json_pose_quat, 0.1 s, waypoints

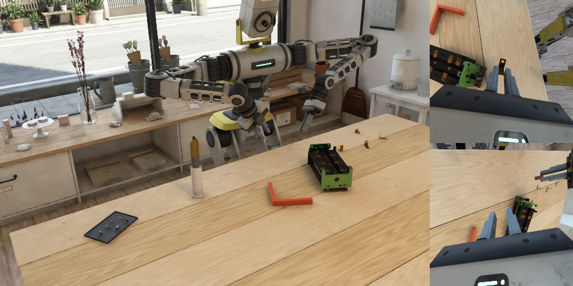R 347 -161 171, -8 56 -83, -10 82 56, 23. L 288 77 115, 10 -56 -82, -90 30 -31, 13. Base. Camera 1536 -977 760, -82 42 -40, 48 88 -5
{"right": {"position": [0.347, -0.161, 0.171], "rotation": [0.022, 0.058, -0.954, -0.293], "gripper": 0.023}, "left": {"position": [0.288, 0.077, 0.115], "rotation": [0.122, 0.526, -0.796, 0.275], "gripper": 0.013}, "base": [0.000, 0.000, 0.000]}

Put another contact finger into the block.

{"right": {"position": [0.352, -0.154, 0.167], "rotation": [0.043, 0.008, -0.936, -0.349]}, "left": {"position": [0.299, 0.073, 0.126], "rotation": [0.149, 0.504, -0.776, 0.348], "gripper": 0.000}, "base": [0.000, 0.000, 0.001]}
